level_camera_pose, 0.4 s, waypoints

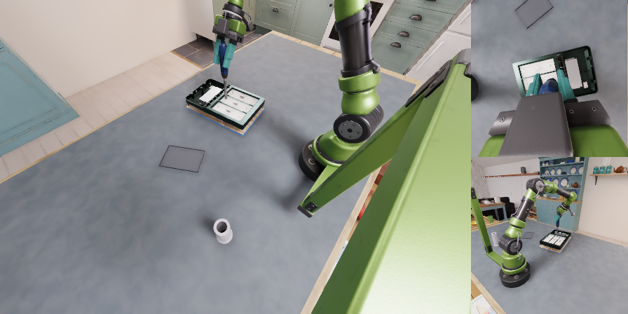R -49 315 607, -30 87 -39, -80 -1 60, 33. Camera 533, 0 84 55, 100 0 0
R488579402470587461420499560033

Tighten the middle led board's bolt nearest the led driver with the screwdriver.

R487579401470587461420499560000
